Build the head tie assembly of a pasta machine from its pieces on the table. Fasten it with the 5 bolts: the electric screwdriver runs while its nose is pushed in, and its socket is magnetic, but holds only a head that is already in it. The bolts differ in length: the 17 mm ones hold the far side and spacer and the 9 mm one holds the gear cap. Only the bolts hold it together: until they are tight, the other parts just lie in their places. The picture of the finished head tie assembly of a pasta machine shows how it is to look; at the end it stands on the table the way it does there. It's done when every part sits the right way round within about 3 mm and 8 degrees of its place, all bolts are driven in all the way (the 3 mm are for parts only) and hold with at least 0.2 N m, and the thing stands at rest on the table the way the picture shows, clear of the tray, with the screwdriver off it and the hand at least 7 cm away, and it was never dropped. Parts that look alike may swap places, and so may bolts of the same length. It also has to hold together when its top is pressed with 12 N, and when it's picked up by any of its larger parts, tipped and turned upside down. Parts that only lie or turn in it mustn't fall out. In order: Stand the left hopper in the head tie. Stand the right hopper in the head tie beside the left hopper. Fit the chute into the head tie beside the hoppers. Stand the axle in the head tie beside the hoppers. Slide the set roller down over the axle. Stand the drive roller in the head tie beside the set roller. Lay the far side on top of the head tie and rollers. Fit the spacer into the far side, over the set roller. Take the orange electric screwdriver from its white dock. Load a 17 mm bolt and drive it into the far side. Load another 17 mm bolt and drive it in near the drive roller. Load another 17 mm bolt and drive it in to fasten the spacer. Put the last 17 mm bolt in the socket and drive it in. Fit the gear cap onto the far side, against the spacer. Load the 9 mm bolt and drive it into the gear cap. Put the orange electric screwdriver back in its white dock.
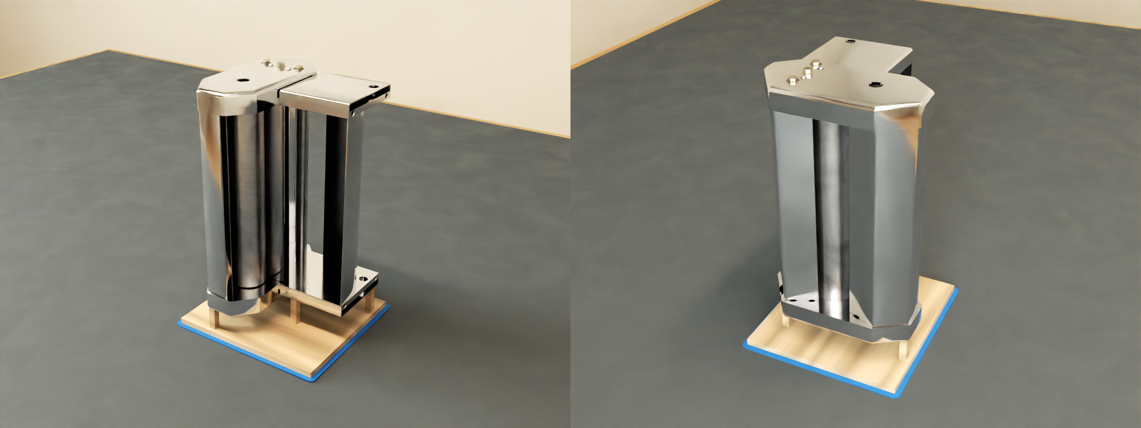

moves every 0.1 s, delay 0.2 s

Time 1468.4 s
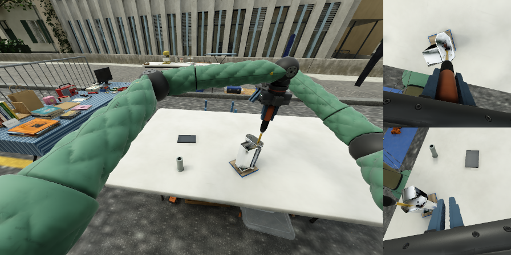C534 R588574427441579483472500596010e647571319 L589577380501600500599499487030e462532369

hold
hold
L498503499
hold
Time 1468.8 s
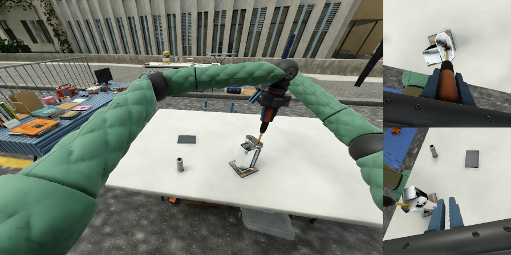C534 R588575427441579483472500596010e647572319 L589579379501600500599499487030e462533369

hold
hold
hold
hold
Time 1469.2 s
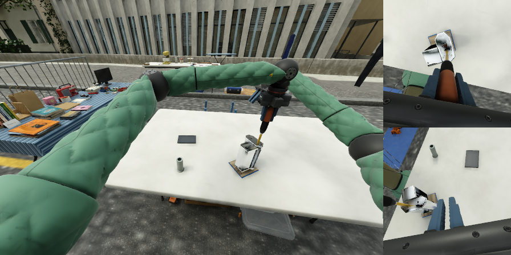C534 R588575427441579483472500596010e647572319 L589579380501600500599499487030e462533369

hold
hold
hold
hold
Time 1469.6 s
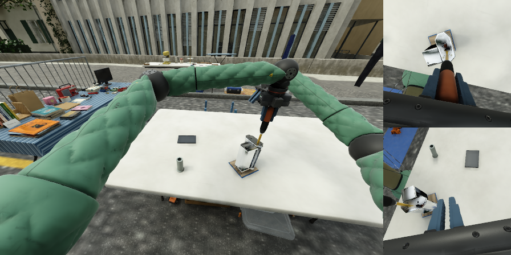C534 R588575427441579483472500596010e647572319 L589579380501600500599499487030e462533369

hold
hold
L498502499
L498499499
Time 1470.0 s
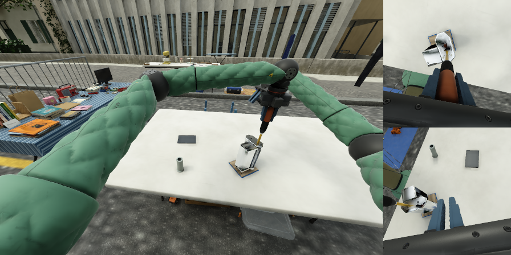C534 R588575427441579483472500596010e647572319 L589579380501600500599499487030e462533369

L497497499
L498495499
L498495499
hold
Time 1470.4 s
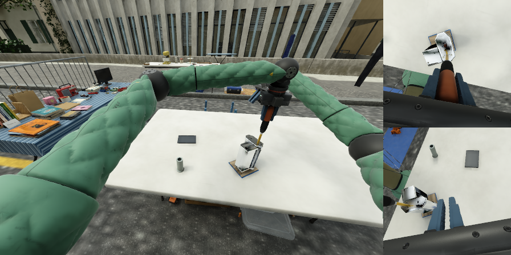C534 R588575427441579483472500596010e647572319 L589578380501600499599499487030e462532369

hold
hold
hold
hold
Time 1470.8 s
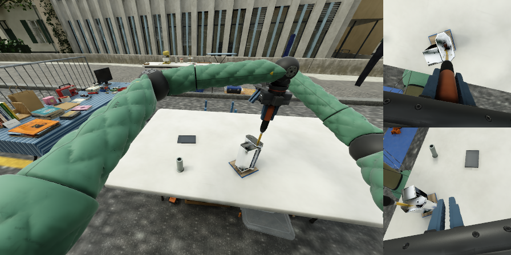C534 R588575426441579483472500596010e647571318 L589577379501600499599499487030e462532368

hold
hold
hold
hold
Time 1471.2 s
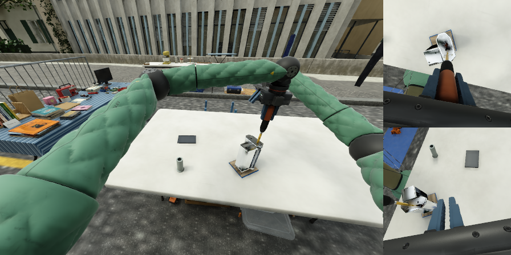C534 R588575426441579483472500596010e647572319 L589577379500600500599500487030e463531368

hold
hold
hold
hold
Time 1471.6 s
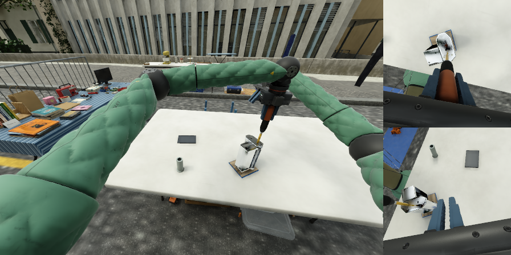C534 R588575426441579483472500596010e647572319 L589577379500600500599500487030e463531368

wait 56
L499495499
L498484499
L495472498500501499500
L486469497500507499500
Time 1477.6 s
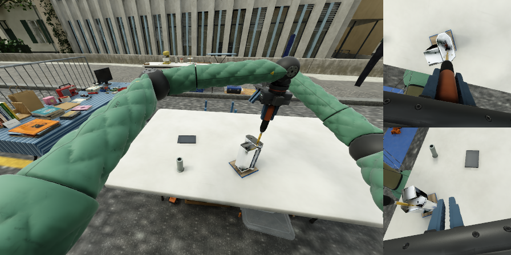C534 R588575426441579483472500596010e647572319 L589577379500600500599500487030e463531368

L475475496500513500500
L461487498500518500500
L450497500500521500500
L445502499500520500500
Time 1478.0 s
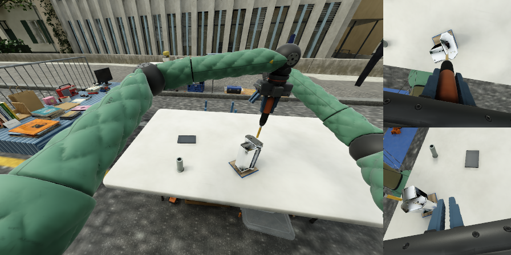C534 R588575426441579483472500596010e647572319 L583566379500600500597500477030e457527368

L445503498500518500500
L446504497500517500500
L447505495500516501500
L448504495500515501500
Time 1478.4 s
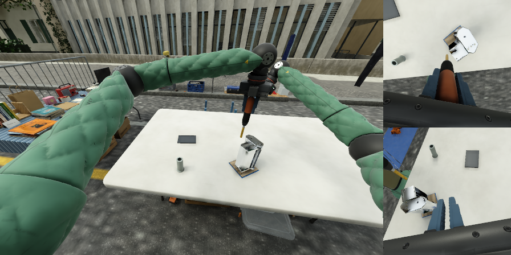C534 R588575426441579483472500596010e648572318 L561567379500600501586500449030e436529370

L447503496499515500500
L445505497499515500500
L444507499500514500500
L446508499500514500500
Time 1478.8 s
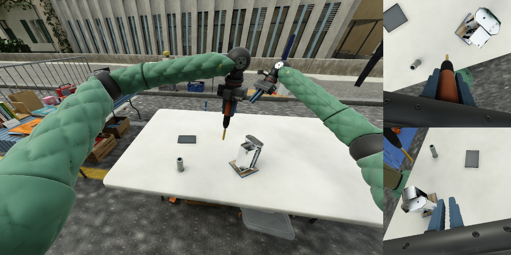C534 R588575426441579483472500596010e648572318 L539570377500600501571500430030e413534369

L449510498500515500500
L449514497500516501500
L450517497500516501500e457517483
L448521498500517500500
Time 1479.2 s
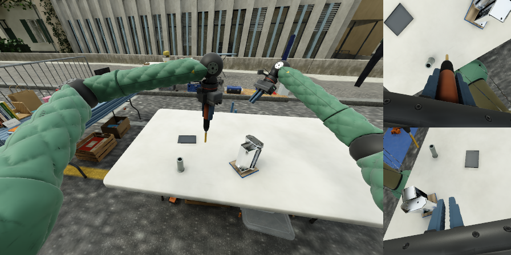C534 R589575426441579483472500596010e648572318 L515574377500600501554501416030e391540363

L449524498500517500500
L456526498500517500500
L464528497500516500500
L477523498500513501500e483514489
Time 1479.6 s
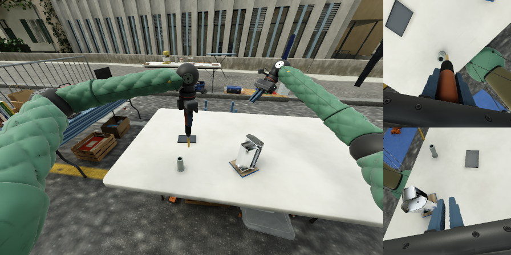C534 R589574427441579483472500596010e649571319 L494583377500600501531501405030e371546354

Re492499507 L488516498500509501500
L496506498e499506500
hold
hold
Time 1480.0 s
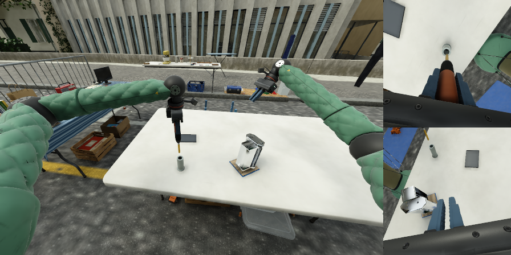C534 R589573427441579483472500596010e649571319 L483593376500600501511501401030e361551348

hold
hold
hold
hold
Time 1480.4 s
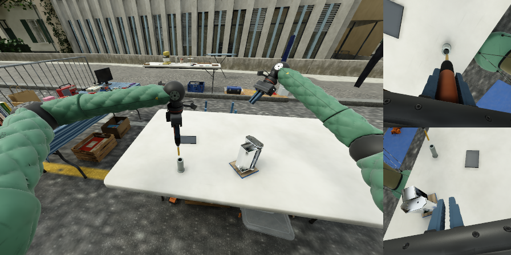C534 R589576427441579483472500596010e649572318 L482597376500600501511501401030e360555348

hold
hold
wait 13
L501504500
L501513501499500500500
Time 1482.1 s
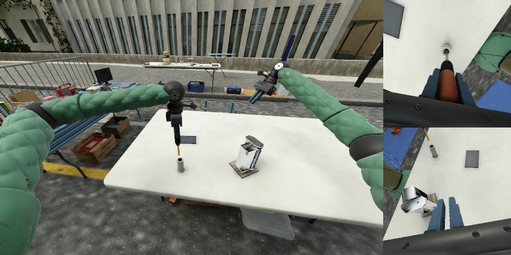C534 R589576427441579483472500596010e649572318 L482596376500600501511501401030e360554348

L502518501
L502520502
L502524501500501500500
L501529500
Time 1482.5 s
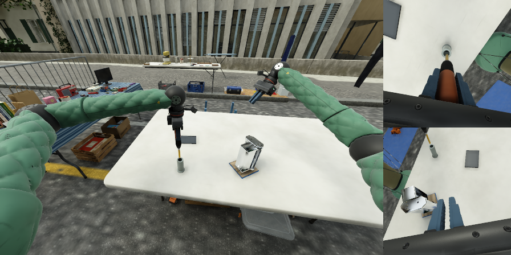C534 R589576427441579483472500596010e649572318 L483603377500600500511500401030e361557348

L500533498
L500534498e503517501
L500528498
L500519499
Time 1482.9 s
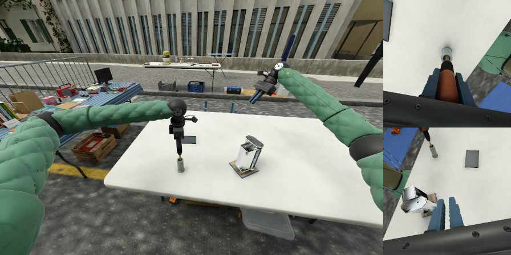C534 R589576427441579483472500596010e649572318 L483617378499600500510500400030e361564348

L499514498
L499513498
L499508498
L499502498
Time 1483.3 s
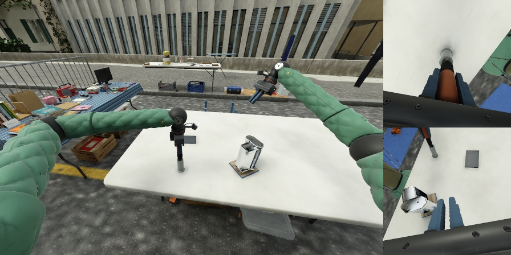C534 R589576427441579483472500596010e649572318 L483627377499600500510500400030e361568348

hold
L500499498
hold
hold
hold
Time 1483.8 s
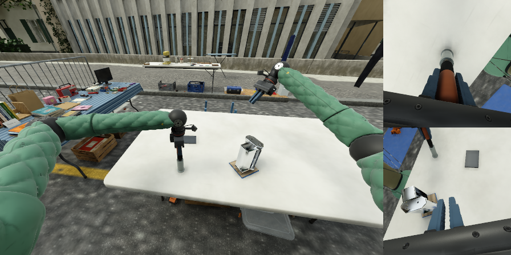C534 R589576427441579483472500596010e649572318 L483629378500600501510501401030e361569348

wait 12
Le504518500
hold
hold
hold
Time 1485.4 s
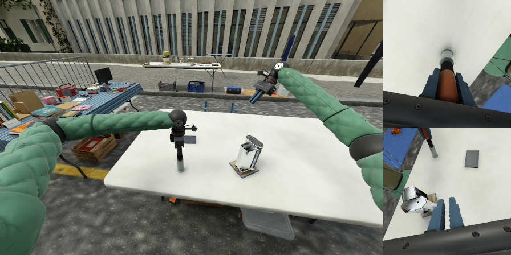C534 R589576427441579483472500596010e649572318 L483629378499600501510501401030e361572347

L500500498499500500527
hold
hold
hold
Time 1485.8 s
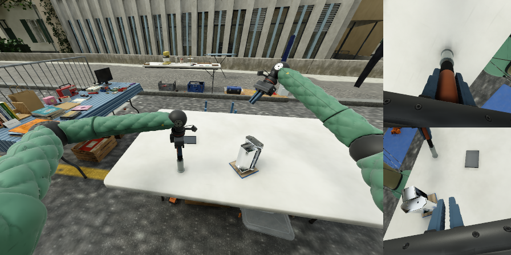C534 R589576427441579483472500596010e649572318 L483629378499600501510501401030e361574347

hold
hold
L500493499
L500483498
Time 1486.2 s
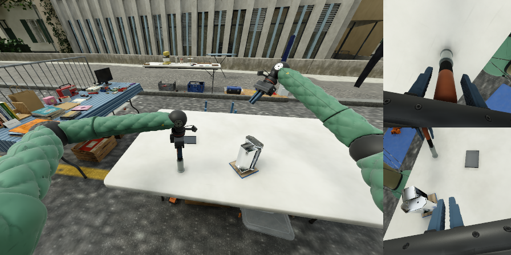C534 R589576427441579483472500596010e649572318 L483629377500600500510500401057e361574347

L501472498
L501464500
L501460500
L500461499e505483506
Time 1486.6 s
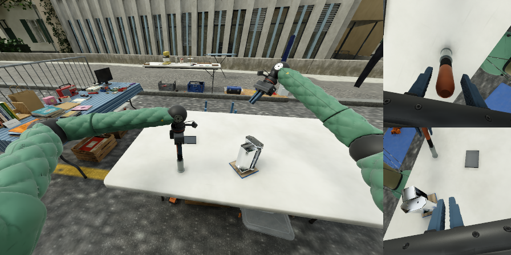C534 R589576427441579483472500596010e649572318 L484621377500600500510500401057e361571348

Re492500507 L500465499
L499472498e504490503
L499480498
L499493497
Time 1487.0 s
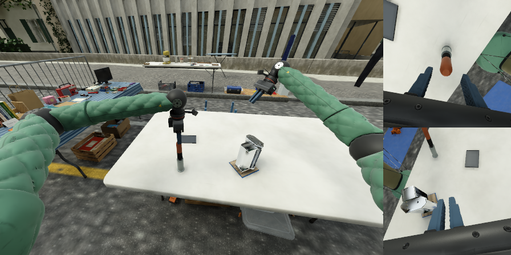C534 R589576427441579483472500596010e649573318 L484605378500600500510501401057e362563349

hold
hold
hold
hold
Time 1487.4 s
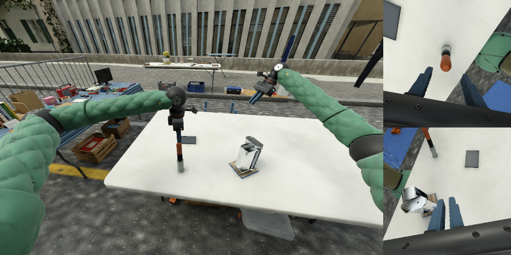C534 R589577427441579483472500596010e649572318 L484603377500600500510500401057e362562349

hold
hold
hold
hold
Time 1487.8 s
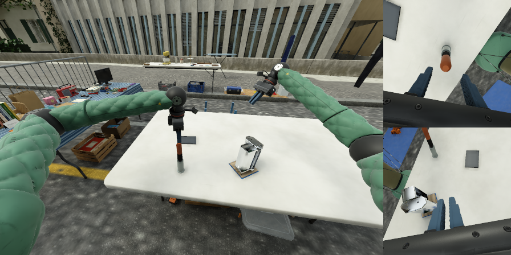C534 R589577427441579483472500596010e649572318 L484603377500600500510500401057e362562349

hold
hold
hold
hold
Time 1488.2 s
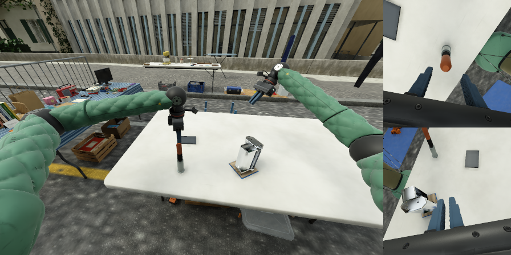C534 R589577427441579483472500596010e649572318 L484603377500600500510500401057e362562349

done
